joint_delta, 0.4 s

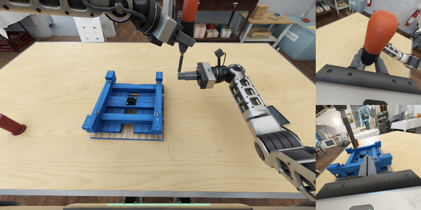R joints 35 21 -16 68 -69 84 -81, 514 -92 133, 1 100 -6, 100 -1 0, 2. L joints 112 27 -108 101 -79 20 8, 494 -84 288, 34 -80 -50, -92 -40 1, 36. Torso joints 348. Base. Head 0 52. Camera 115 0 454, 61 0 -79, 0 -100 0

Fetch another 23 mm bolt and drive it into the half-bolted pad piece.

R500501500502500499502499 L563434402468370420715490 T499
